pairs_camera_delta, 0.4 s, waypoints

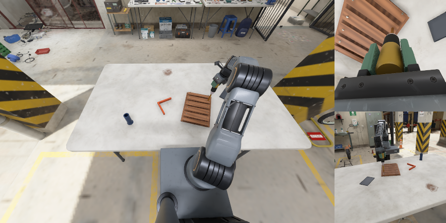R 350 -199 799, -12 35 93, 87 -41 27, 38. Base. Camera 773, 0 -55 -83

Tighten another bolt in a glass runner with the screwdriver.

position x=+0 y=+1 z=+2 rotation rx=-0.3 ry=-0.2 rz=+0.1 grip=-10 | base forward=+0 left=+0 turn_left=+0.0
